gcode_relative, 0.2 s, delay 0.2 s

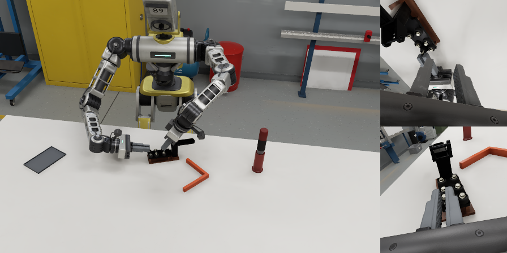R 475 -43 54, -17 96 -20, 98 18 2, 8. L 560 50 148, -19 -46 -87, 93 -37 0, 32. Base. Camera 1684 150 1055, -81 -1 -59, -3 100 2

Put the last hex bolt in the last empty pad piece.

T1 G91 G1 X-0.1 Y2.4 Z0.2 A0.0 B0.0 C0.0 S0.2
